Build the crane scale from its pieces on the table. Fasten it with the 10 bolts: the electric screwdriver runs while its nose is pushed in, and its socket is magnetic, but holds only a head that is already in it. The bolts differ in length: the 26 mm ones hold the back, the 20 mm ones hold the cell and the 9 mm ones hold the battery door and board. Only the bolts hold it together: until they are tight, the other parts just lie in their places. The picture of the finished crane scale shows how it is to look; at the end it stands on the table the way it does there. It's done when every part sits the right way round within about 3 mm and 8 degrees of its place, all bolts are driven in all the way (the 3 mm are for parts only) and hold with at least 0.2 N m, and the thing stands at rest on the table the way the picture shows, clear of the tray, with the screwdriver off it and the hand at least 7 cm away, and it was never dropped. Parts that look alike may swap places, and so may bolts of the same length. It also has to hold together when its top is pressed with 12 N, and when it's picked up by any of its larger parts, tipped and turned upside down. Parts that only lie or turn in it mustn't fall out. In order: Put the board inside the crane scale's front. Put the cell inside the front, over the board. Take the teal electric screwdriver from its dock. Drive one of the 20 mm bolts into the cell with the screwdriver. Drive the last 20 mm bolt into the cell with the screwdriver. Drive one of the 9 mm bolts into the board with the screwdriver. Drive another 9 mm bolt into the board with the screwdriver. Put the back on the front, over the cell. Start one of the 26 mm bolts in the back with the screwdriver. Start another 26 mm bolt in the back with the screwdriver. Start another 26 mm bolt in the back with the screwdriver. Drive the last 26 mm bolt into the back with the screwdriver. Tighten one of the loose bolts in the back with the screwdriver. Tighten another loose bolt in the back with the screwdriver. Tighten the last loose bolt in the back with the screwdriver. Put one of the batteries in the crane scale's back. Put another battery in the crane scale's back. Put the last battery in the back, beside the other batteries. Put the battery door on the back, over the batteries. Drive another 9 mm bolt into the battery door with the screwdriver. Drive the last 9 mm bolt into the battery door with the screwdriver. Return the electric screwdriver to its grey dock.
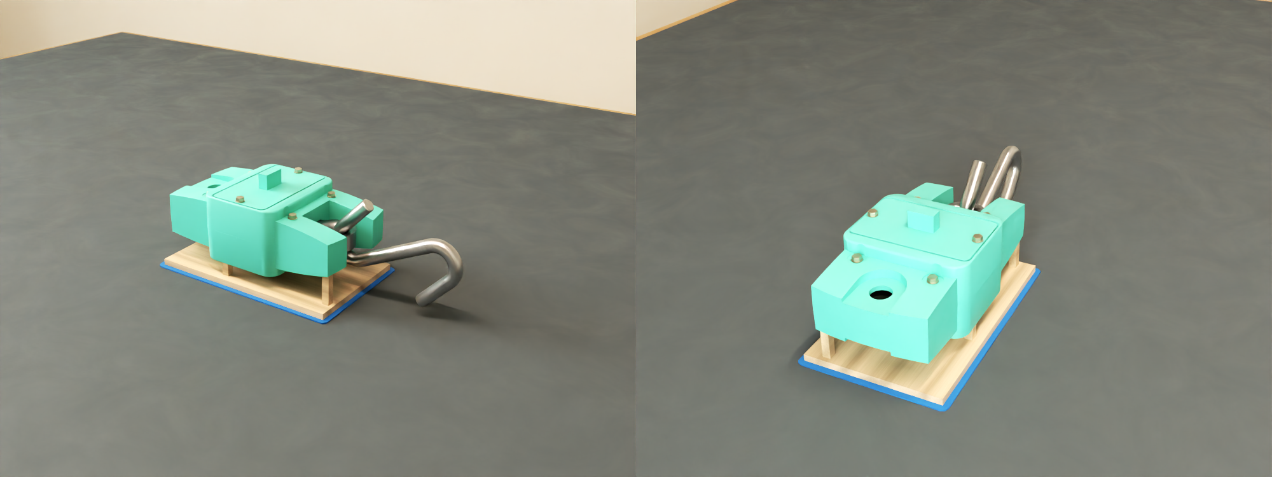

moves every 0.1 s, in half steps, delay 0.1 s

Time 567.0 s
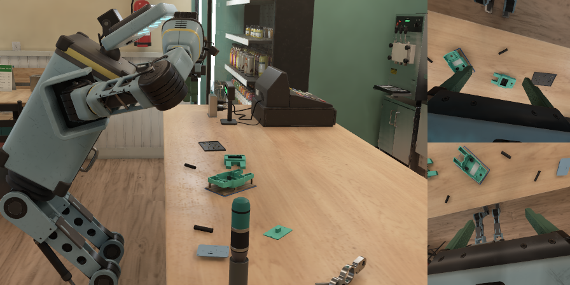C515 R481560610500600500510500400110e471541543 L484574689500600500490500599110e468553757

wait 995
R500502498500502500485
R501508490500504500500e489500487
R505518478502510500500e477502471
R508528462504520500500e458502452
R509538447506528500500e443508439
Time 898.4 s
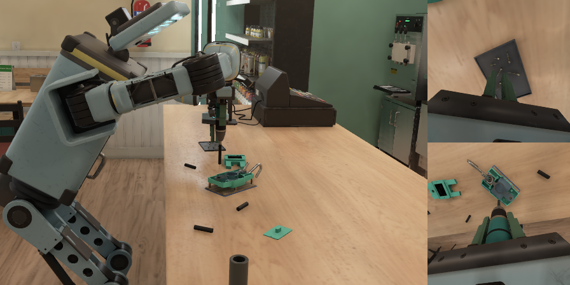C515 R509586638500600506509506401037e495535559 L506637770501600496409502541012e429579776

R501504490 L500502504502502500500
R500504502 L500500500
R500502504
R500500500
hold
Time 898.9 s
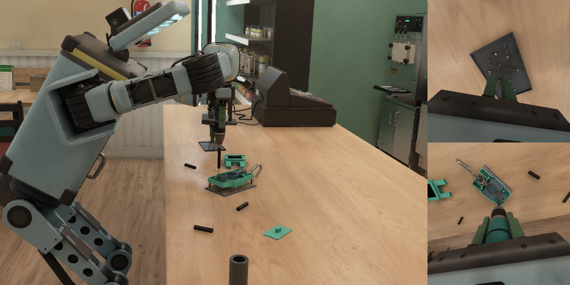C515 R509587635500600501509501400037e495535559 L506638772500600500410500544012e429579776

R500498500
hold
hold
hold
hold
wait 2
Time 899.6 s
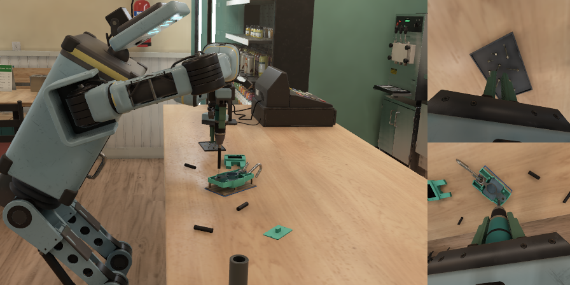C515 R509587635500600501509501400037e495535559 L506638772500600500410500544012e429579776

hold
hold
hold
hold
hold
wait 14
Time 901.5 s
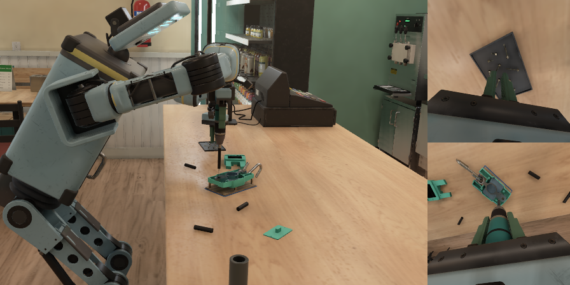C515 R509587635500600501509501400037e495535559 L506638772500600500410501544012e429579776

hold
hold
hold
hold
hold
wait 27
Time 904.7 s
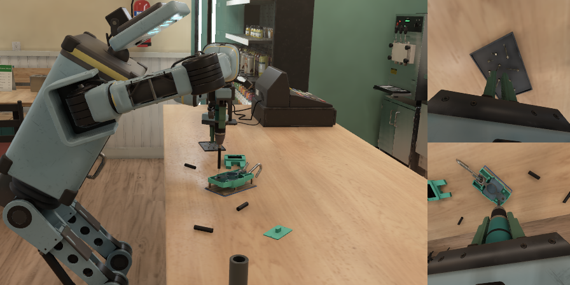C515 R509587635500600501509501400037e495535559 L506638772500600500410501544012e429579776

hold
hold
hold
hold
hold
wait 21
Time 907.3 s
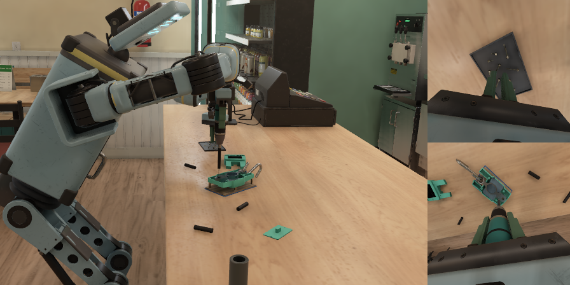C515 R509587635500600501509501400037e495535559 L506638772500600500410501544012e429579776

hold
hold
hold
hold
hold
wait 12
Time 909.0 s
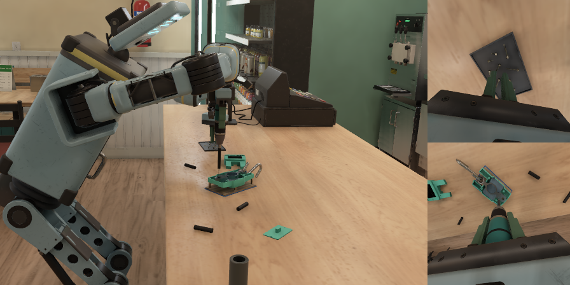C515 R509587635500600501509501400037e495535559 L506638772500600500410501544012e429579776

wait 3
R500498500
R504498502
R508500501
R508504501
R506506502
R504506502
R502504502
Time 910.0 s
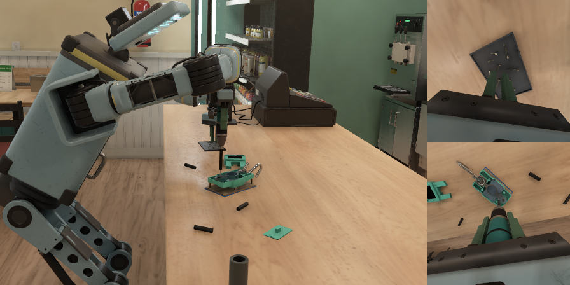C515 R511589635499600501509501400037e496536559 L506638772500600500410500544012e429579776

R502502500
R500500500
R500500500500500498500
hold
hold
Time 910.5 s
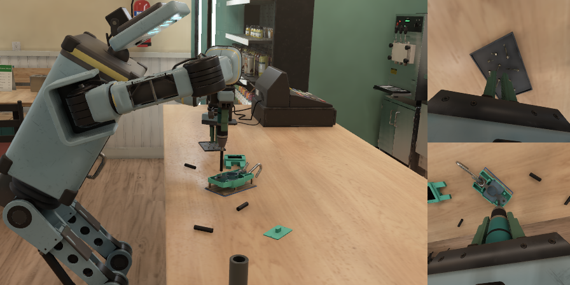C515 R511590635500600501509501400037e496537559 L506638772500600500410501544012e429579776

hold
hold
hold
hold
hold
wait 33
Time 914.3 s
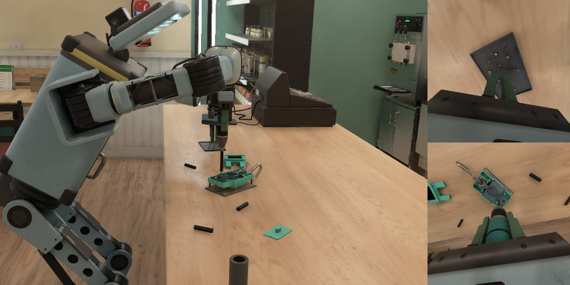C515 R511590635500600501509501400037e496537559 L506638772500600500410501544012e429579776

hold
hold
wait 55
R500500500 L498500496
R498506500 L495502492
R498510500 L491504487
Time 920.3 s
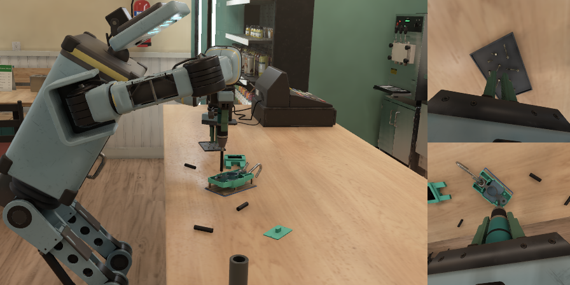C515 R511590635500600501509501400037e496537559 L506638771500600500410501544012e429579776

R498512500 L489506481
R498510500 L489510479
R500506500 L491512483
R500508498 L495512490
R500510498 L500510496500502500500
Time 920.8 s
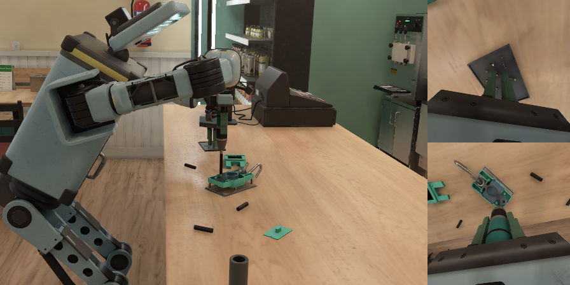C515 R511593635500600501509501400037e496538559 L503640766501600500410501544012e427579776

R500510498 L502508496
L500506498
R500508500 L500504500
hold
L500500500500500500495
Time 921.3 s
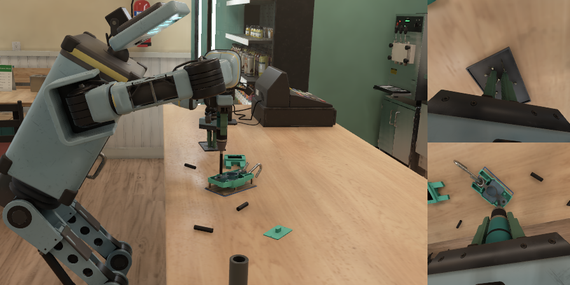C515 R511593635500600501509501400037e496538559 L503642766501600500410501544012e427580776

L500500500
L500500500500500500497
hold
hold
hold
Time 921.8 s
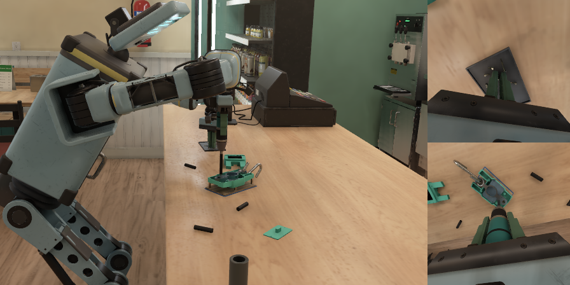C515 R511593635500600501509501400037e496538559 L503642766501600500410501544006e427580776

hold
R498506498
hold
hold
R500506500
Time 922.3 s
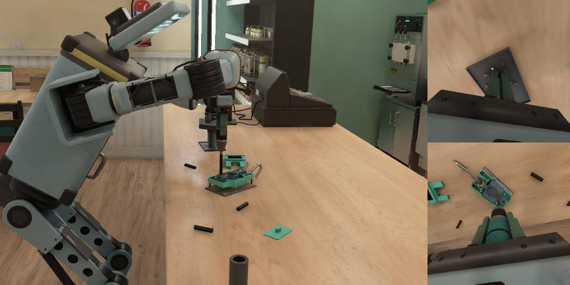C515 R510593635501600501509501400037e496538559 L503642766501600500410501544006e427580776

L500496500
L502492502
R500506500 L506488502
L512486501
L528490504
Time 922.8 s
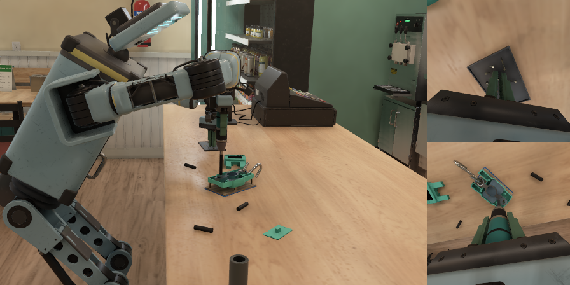C515 R511593635501600501509501400037e496539559 L504640766501600500410501544006e427579776

R500506500 L543498509
L551502511
L551502513502500500500
L549500513
R498506500 L543500513
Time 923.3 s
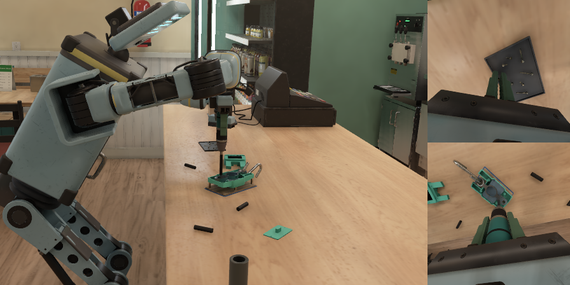C515 R511594635500600501509501400037e496539559 L515639769500600500410500544006e438583772

L535504510
R500506500 L524510504
R500506500 L512512501
L504512500e504498502
Re498498500 L500510500
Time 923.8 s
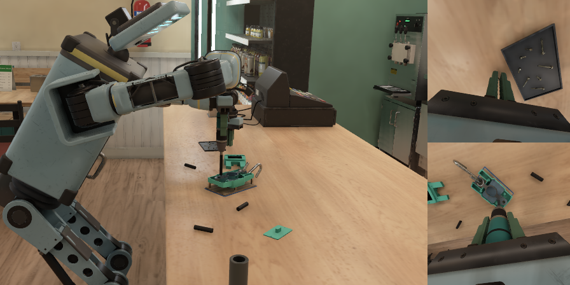C515 R511594635500600501509500400037e496539559 L523641771500600500410500544006e446585767

L500506500
hold
R500506498 L502502500500500500515
L502502500500500500506
R500506500
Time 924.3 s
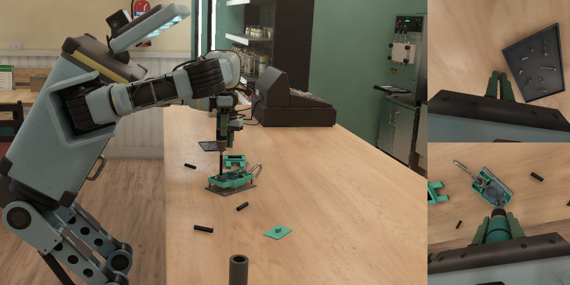C515 R511594635501600501509501400037e496538559 L523642771501600501410500544014e446585768

hold
R500506500
hold
hold
R500508500 L500498500
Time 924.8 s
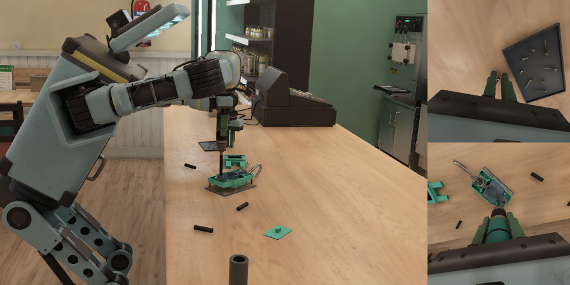C515 R511594635500600501509501400037e496538559 L523642770501600501410500544012e446585767

L500494500
R500506500 L502488502
R500504500 L502486504500504500503
L509488509500514500500
L513490515500520500500
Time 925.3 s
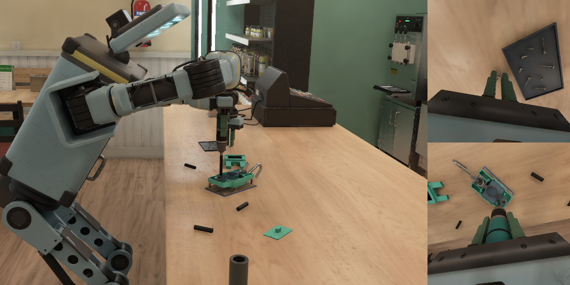C515 R511594635500600501509501400037e496539559 L523640771501600501411500546012e446584768

L515492517500522502495
R500504498 L513494515500520500500
L509498509500514500500
R500506498 L505498508500508500500
R500506500
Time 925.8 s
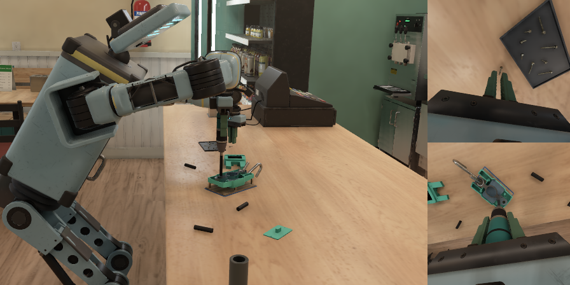C515 R511594635500600501510501400037e496539559 L526638775500600500421500561010e450583766

L502500502
hold
hold
R500506500
R500508500
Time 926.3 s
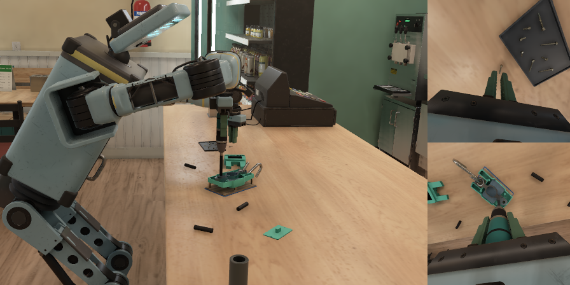C515 R511594635500600501510501400037e496539559 L527638775500600500421500562010e450583766

hold
hold
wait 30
L498504498
L496508498
L496512500500498500500
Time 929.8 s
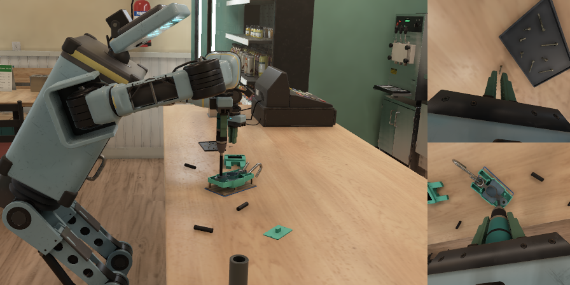C515 R511595635500600501509501400037e496539559 L526639775500600500421500562010e450583766

L496516500
L496518498
L498514498
L500510500
L502506500
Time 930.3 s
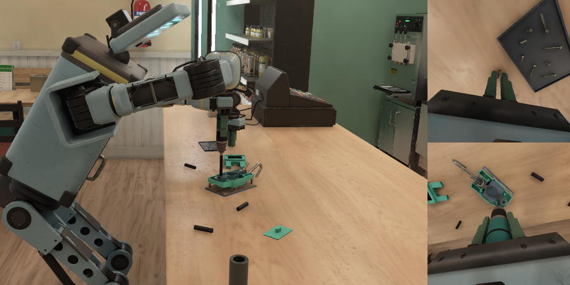C515 R511595635500600501509501400037e496539559 L525642775500600500421500561010e449585766

hold
L500502500
L500502500500500500497
hold
L500502500500500500497
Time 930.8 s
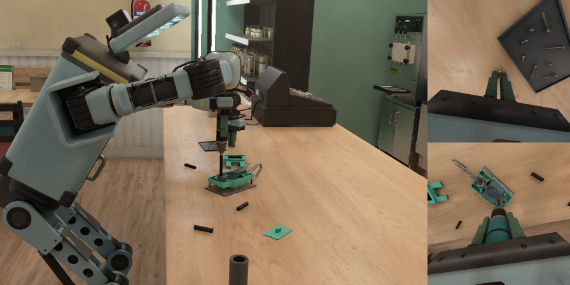C515 R511595635500600501509501400037e496539559 L525643775500600500421500561004e449585766

L500502500500500500497
hold
hold
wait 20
R500504500 L500498500
R500500500 L500496498
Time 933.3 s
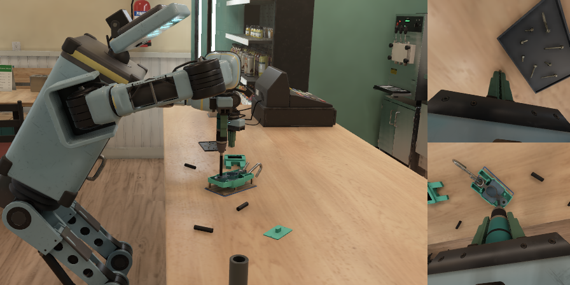C515 R511595635500600501509501400037e496539559 L525643775501600500421500561002e449585766

R500494500 L500488500
R500488500 L500480500
R500478500 L499474488494494500500
R500464502 L496472468488488501500e494488504
R503464516506500502500 L492472442480480499500
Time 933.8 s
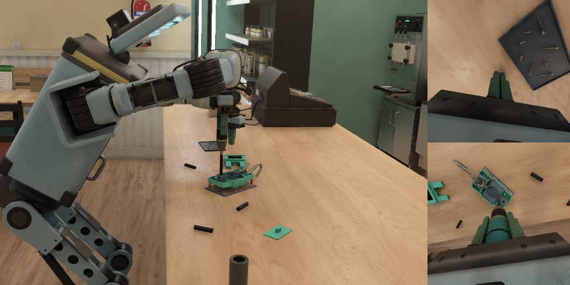C515 R511592635500600501509501400037e496538559 L525639774500600499420501559002e448584766

R508470534514500501500 L487476421470472500500
R512482559522500503500 L484478407464468502500
R514490585532500502500 L481472401460466505500
R517496603540500503500e512528533 L479470397458464509500
R517500611542500503500 L479470395457464511500
